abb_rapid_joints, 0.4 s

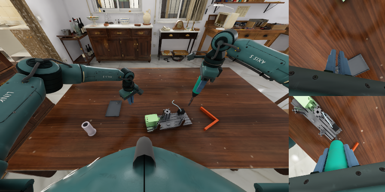R joints 86 52 -74 97 -91 102 -25, 479 -270 270, 1 1 -100, 94 -35 0, 36. L joints 91 16 -115 71 -80 67 -84, 536 89 94, 0 -1 -100, -69 73 0, 8. Torso joints 407. Base. Head 0 45. Camera 111 0 577, 71 0 -71, 0 -100 0
T_ROB_R: MoveAbsJ [85.8,52.3,-74.1,97.1,-90.8,102.0,-25.4], vmax, fine, tool0;
T_ROB_R: g_MoveTo 36.0;
T_ROB_L: MoveAbsJ [90.7,16.4,-114.9,71.0,-80.4,66.8,-84.1], vmax, fine, tool0;
T_ROB_L: g_MoveTo 7.8;
Set_torso [406.9];
Set_base [0.0,0.0,0.0];
Set_head [0.0,45.1];

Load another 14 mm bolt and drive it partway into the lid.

T_ROB_R: MoveAbsJ [85.9,52.3,-74.0,97.2,-90.7,102.1,-25.3], vmax, fine, tool0;
T_ROB_R: g_MoveTo 0.4;
T_ROB_L: MoveAbsJ [85.5,18.5,-111.8,55.1,-79.4,68.4,-130.9], vmax, fine, tool0;
T_ROB_L: g_MoveTo 8.9;
